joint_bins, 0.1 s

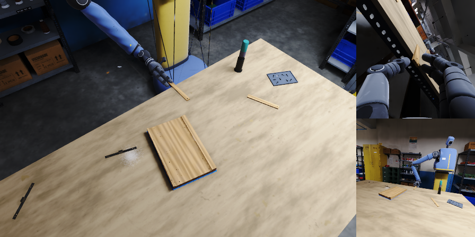R joints 9 68 -88 102 77 -8 91, 536 -522 0, 100 0 -9, 7 -57 82, 28, tips 0 -26 177, 15 24 178, -15 24 178. Torso joints 792. Base. Camera 1316 -1073 954, -47 37 -80, 61 79 1

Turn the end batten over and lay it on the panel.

128 128 128 128 128 128 128 33 128 130 128 128 126 128 128 126 128 128 128 128 128
